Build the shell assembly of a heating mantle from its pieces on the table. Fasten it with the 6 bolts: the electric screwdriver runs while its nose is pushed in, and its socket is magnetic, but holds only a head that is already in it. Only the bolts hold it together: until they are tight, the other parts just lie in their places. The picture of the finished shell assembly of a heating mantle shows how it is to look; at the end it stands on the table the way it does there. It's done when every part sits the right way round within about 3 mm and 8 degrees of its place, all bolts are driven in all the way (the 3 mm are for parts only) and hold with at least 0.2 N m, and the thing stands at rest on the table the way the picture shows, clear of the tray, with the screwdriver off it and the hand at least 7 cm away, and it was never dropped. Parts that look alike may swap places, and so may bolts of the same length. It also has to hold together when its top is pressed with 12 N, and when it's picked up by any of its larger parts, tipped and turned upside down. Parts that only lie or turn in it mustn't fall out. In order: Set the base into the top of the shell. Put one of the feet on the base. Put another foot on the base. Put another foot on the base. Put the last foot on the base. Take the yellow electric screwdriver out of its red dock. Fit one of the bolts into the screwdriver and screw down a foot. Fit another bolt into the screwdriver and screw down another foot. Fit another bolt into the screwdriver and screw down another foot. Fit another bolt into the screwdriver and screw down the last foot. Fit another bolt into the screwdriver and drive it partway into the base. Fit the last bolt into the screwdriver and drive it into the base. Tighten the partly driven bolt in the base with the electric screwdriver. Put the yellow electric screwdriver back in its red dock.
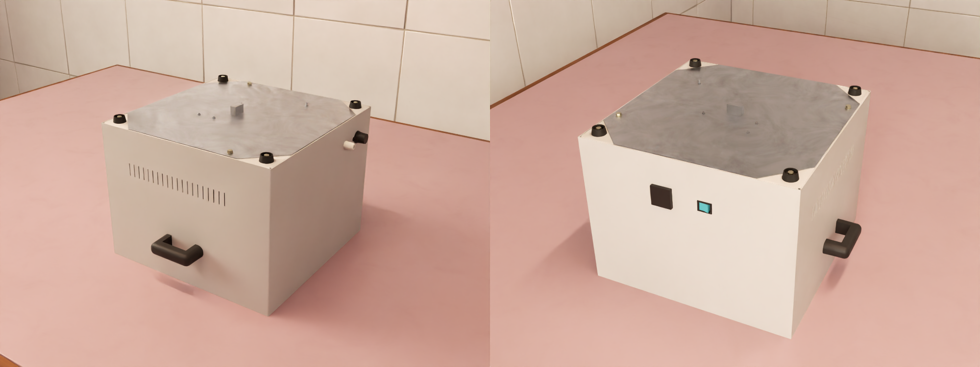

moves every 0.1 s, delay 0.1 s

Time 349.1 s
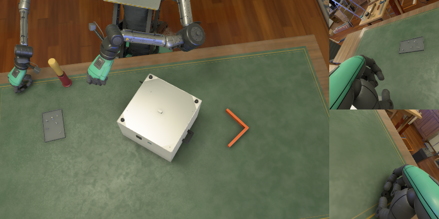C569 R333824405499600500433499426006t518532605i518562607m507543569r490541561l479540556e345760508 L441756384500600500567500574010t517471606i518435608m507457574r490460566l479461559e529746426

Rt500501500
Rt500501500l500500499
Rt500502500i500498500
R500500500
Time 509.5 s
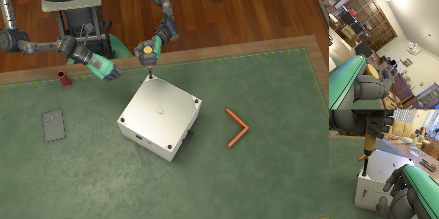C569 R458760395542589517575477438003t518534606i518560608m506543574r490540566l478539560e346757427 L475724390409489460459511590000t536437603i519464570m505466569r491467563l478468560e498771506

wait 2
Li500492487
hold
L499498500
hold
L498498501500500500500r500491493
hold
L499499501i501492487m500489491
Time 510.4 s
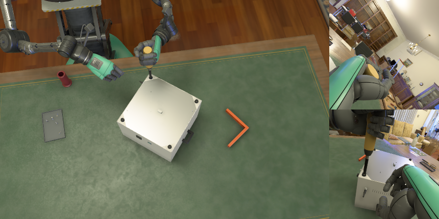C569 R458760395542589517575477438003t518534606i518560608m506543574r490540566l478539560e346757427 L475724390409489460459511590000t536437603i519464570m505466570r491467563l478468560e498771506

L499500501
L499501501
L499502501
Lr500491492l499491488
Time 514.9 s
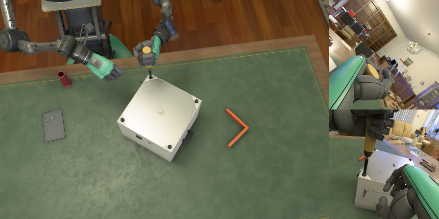C569 R458760395542589517575476438003t518534606i518560608m506543574r490540566l478539560e346757427 L474725390409491460459512590000t536437602i520464570m505466570r491467563l478468560e498771506

hold
Ll500490488
hold
hold
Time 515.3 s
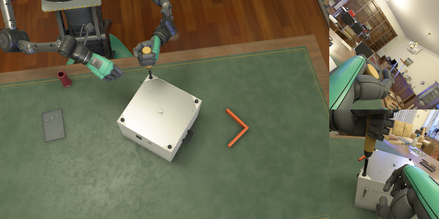C569 R458760395542589517575476438003t518534606i518560608m506543574r490540566l478539560e346757427 L474725390409491460459512590000t536437602i520464570m506466569r491467563l478468560e498771506

Lm500490491
hold
hold
hold
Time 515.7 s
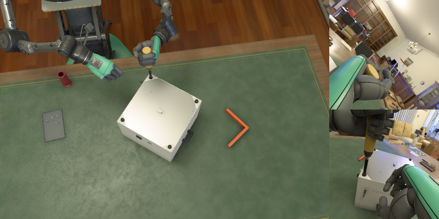C569 R458760395542589517575476438003t518534606i518560608m506543574r490540566l478539560e346757427 L474725390409491460459512590000t536437602i520464570m506466569r491467563l478468560e498771506

hold
hold
hold
hold
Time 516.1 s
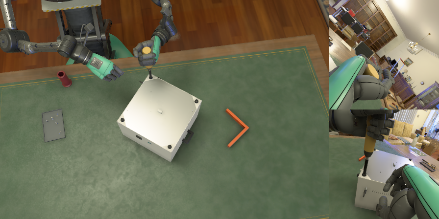C569 R458760395542589517575476438003t518534606i518560608m506543574r490540566l478539560e346757427 L474725390409491460459512590000t536437602i520464570m506466569r491467563l478468560e498771506

L499504500
hold
hold
Ll499491488
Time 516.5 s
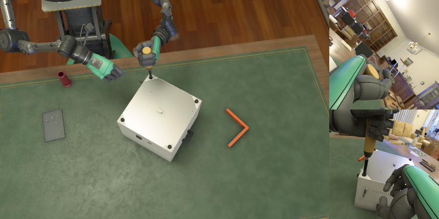C569 R458760395542589517575476438003t518534606i518560608m506543574r490540566l478539560e346757427 L474726390409491460459512590000t536437602i520464570m506466569r491467563l478468560e498771506

hold
hold
Lr499491492
hold
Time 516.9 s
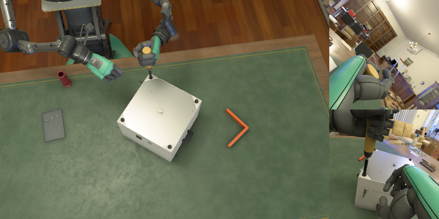C569 R458760395542589517575476438003t518534606i518560608m506543574r490540566l478539560e346757427 L474726390409491460459512590000t536437602i520464570m506466569r491467563l478469560e498771506

L500504499
hold
hold
hold
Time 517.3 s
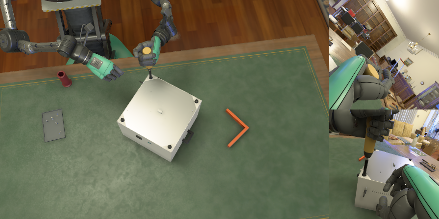C569 R458760395542589517575476438003t518534606i518560608m506543574r490540566l478539560e346757427 L474726390409490460459512590000t536437602i520464570m506466569r490467563l478469560e498772506

hold
hold
L499503500
L499504500
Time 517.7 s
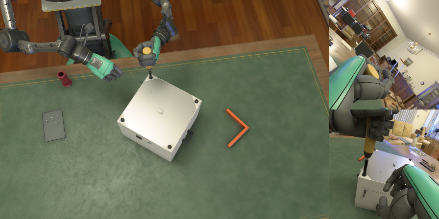C569 R458760395542589517575476438003t518534606i518560608m506543574r490540566l478539560e346757427 L474726390409490460459512590000t536437602i520464570m506466569r490467563l478469560e498772506

Ll500490488
hold
hold
Lr500491492
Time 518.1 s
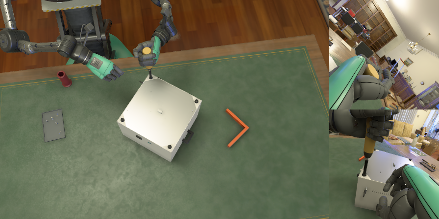C569 R458760395542589517575476438003t518534606i518560608m506543574r490540566l478539560e346757427 L474726390409490460459512590000t536437602i520464571m506465570r490467563l478468560e497772507

hold
hold
hold
hold
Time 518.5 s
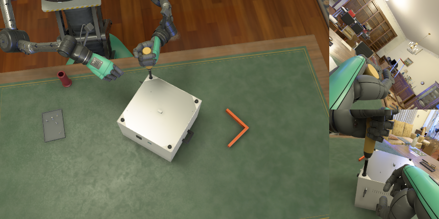C569 R458760395542589517575476438003t518534606i518560608m506543574r490540566l478539560e346757427 L474726390409491460459512590000t536437602i520464570m506466570r491467563l478468560e497772506

Lm499490491e472526485
hold
L500501499
L501499500
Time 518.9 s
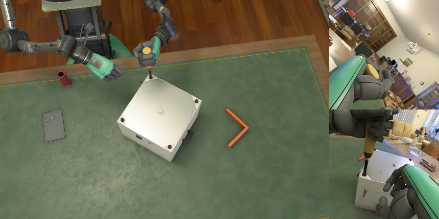C569 R458760395542589517575477438003t518534606i518560608m506543574r490540566l478539560e346757427 L474726390409490460459512590000t536437602i520464570m505466570r491467563l478468560e491778502

L502498500
L502497500
L501495500
L500492501
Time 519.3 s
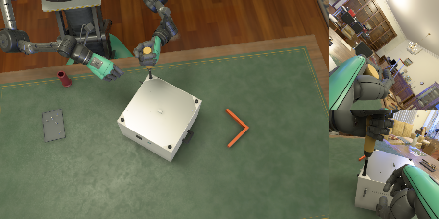C569 R458760395542589517575477438003t518534606i518560608m506543574r490540566l478539560e346757427 L475725390409489460459511591000t536437602i520464570m505466570r491467563l478468560e491777502

L499488502m500490490
L499488502
L499491501
L500494500l499491488
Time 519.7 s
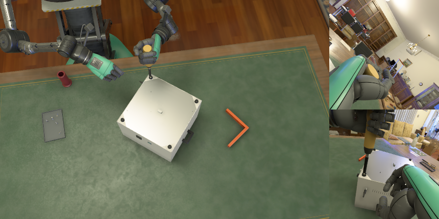C569 R458760395542589517575476438003t518534606i518560608m506543574r490540566l478539560e346757427 L475721390409488460459511590000t536437602i520464570m505466569r491467563l478468560e493776501

Li501492486
L500498500
hold
L499499501m500490491
hold
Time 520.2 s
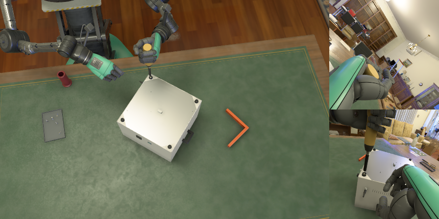C569 R458760395542589517575477438003t518534606i518560608m506543574r490540566l478539560e346757427 L475720390409488460459511590000t536437602i520464570m505466569r491467563l478469560e493775501

hold
Ll500490488
hold
Lr500491492
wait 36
Lm500489491
hold
hold
hold
hold
hold
Li502492487
hold
R499499500 L499498501
R496498499500502500500 L498494502500500501500
R490499497501505500500 L495493505500500503500i501492487
R477509493502511501500 L487505511500499511500
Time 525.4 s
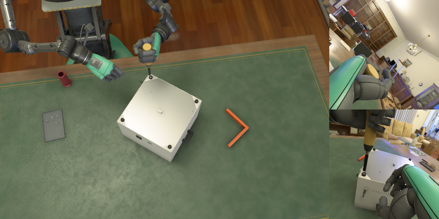C569 R457760394542589516573477436003t518534606i518560608m506543574r490540566l478539560e344757427 L475719390409487460459510590000t536437603i520464570m506466570r491467563l478468560e493776502

R465521488503517502500 L480520516500498520500m499490491
R458526487503521502500 L475529519499497525500
R457525487503521502500 L474531519499497526500
R459525487503521502500 L472532512500497526500
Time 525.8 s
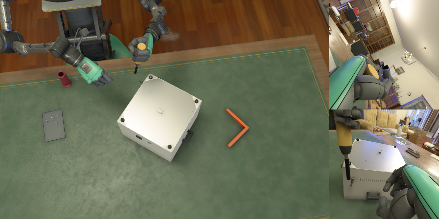C569 R443768389544590509555481419003t518534606i518560608m506543574r490540566l478539560e332765431 L467727397418461457454498589000t536437602i520464570m505466570r491467563l478468560e475788513

R460526487504521502500 L471529500500496525500e442518515
R460527487504522502500 L473521480501495525500l499491488e465510497
R460527486503522502500 L477514462504494525500
R460526485503521502500 L479513455506493524500
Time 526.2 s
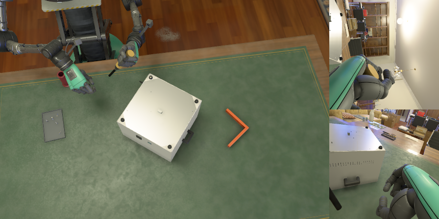C569 R426779383543590500528487405003t518534606i518560608m506543574r490540566l478539560e323771437 L456737393441435452452481586000t536437602i520464570m505466570r491467563l478469560e458794513

R461525485504521502500 L481517459508492522500e527493471
R460525486504522503500 L483531472512490520500m500490491
R460525486503522503500e488505510 L485546485516489519500
R461526486503521502500 L486550497518490517500r500491493
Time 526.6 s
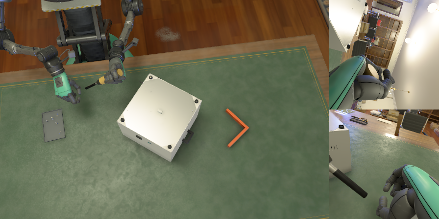C569 R409790376539592492498492400003t518534606i518560608m506543574r490540566l478539560e317774442 L450746377471427438452455575000t536437603i520464570m505466569r491467563l478469560e462793505

R461527485503521502500 L486546504519490515500
R461527486504521502500 L487544507521490513500
R461525487504522503500 L487541506522491512500l500490488e490502500
R461526487503522503500 L488540505523491510500e495501494
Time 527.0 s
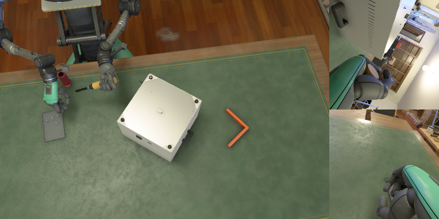C569 R392801369533593486468497405003t518534606i518560608m506543574r490540566l478539560e314776446 L445767378496444418455427552000t536437602i520464570m505466569r491467563l478469560e457794508

R463526487503521502500 L489538504524492508500e498500488
R466525488503519502500 L490535504522493506500e499500486
R471522491503516502500 L492529504519494505500e501499485
R482518495502510501500 L494521503514495504500i501492487e501499487
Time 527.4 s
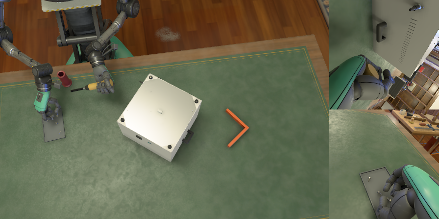C569 R379811364527595482445499417003t518534606i518560608m506543574r490540566l478539560e314778448 L442782379509469405459412525000t536437603i520464570m505466569r491467563l478469560e456794504

R492513498500505501500 L496512502509497502500e501498490
R499507500 L498505501505499501500
Lr499491492
R500500500 L500499500501500501500m501490491
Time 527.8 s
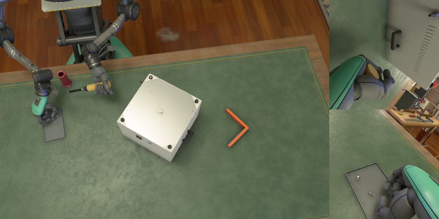C569 R374817362523595480437500423003t518534606i518560608m506543574r490540566l478539560e314778449 L440789380514483402461409511000t536437602i520464570m505466569r491467563l478469560e457794501

R500500500
Ll500490489
L500499500501500501500
hold
hold
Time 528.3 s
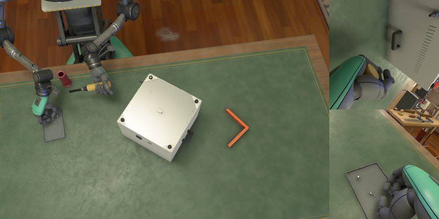C569 R374817362523595480437499423003t518534606i518560608m506543574r490540566l478539560e314779449 L440789380514484402462408510000t536437602i520464570m506466569r491467563l479468560e457794500

Lm500490491
hold
L500499501500500501500
Li500491487
Lm499490491r500491493
L500499500l499490489
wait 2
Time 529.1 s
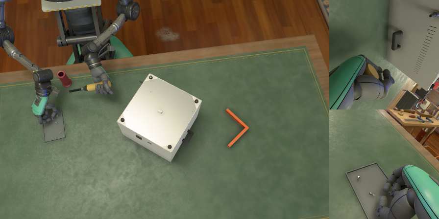C569 R374817362523595480437499423003t518534606i518560608m506543574r490540566l478539560e314779449 L440789380514483402462408510000t536437603i520464570m506466570r491467563l478468560e457794501

hold
Li501492487
hold
hold
Lm500490491
hold
hold
hold
Li502492487m501490491
Ll500491488
hold
Lr499491492
hold
hold
hold
hold
Li501492487m500490491
hold
hold
Lm499490491
hold
hold
hold
hold
Lr500491493
hold
hold
hold
hold
Lm500489491
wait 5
Li500492487m501490491r500491492
hold
hold
R501501499500499500500
R504502497500498500500
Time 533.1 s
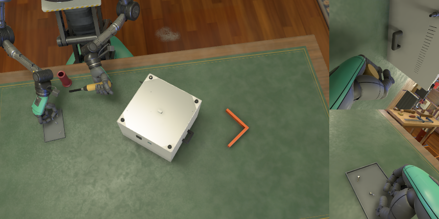C569 R374817362523595480437499422003t518534606i518560608m506543574r490540566l478539560e314779449 L440789380514483402462408510000t536437603i519464570m506466569r491467563l478469560e457794501

R508505494500497500500
R510508492500496500500 Li501492487
R508510493500496500500 Lm500490491
R505510496500497500500
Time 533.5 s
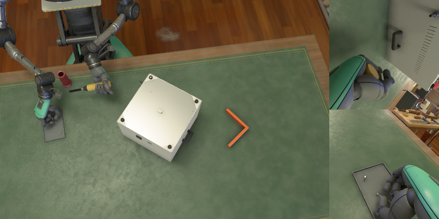C569 R377820359524595482441500419003t518534606i518560608m506543574r490540566l478539560e317778447 L440789380514483402462408510000t536437603i519464570m506466569r491467563l478469560e457794501

R503507498
R501504499
R500502500
Lm499490491
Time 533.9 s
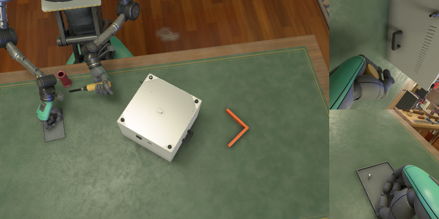C569 R378823359525595482442500418003t518534606i518560608m506543574r490540566l478539560e318779447 L440789380514483402462408510000t536437603i519464570m506466569r491467563l478469560e457794501

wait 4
R500501500
R500502500
R500502501
R500502501 Li502492487
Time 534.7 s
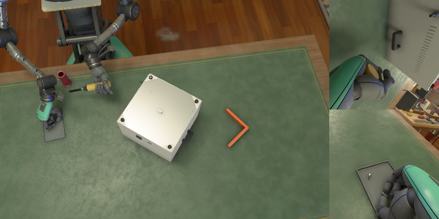C569 R378823359525595482442499418002t518534606i518560608m506543574r490540566l478539560e318779447 L440789380514483402462408510000t536437603i519464570m505466569r491467563l478468560e457794501

R500499500 Lm500489491r499491493
hold
hold
hold
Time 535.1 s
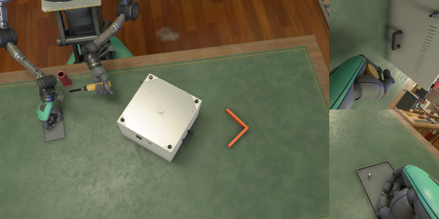C569 R378823359525595482442500418002t518534606i518560608m506543574r490540566l478539560e318779447 L440789380514483402462408510000t536437603i520464570m505466570r490467563l478468560e457794501

Ll500490489
hold
R500500501t500502500i500498500 Li501492487
R499500501t500501500l501500499 Lm501490491
Rt500503499i500497499m500500498r500500497l501501498
R499500501t500503498i501497498m500500497l501500497
Rm500500497r500500497 Lr500491492
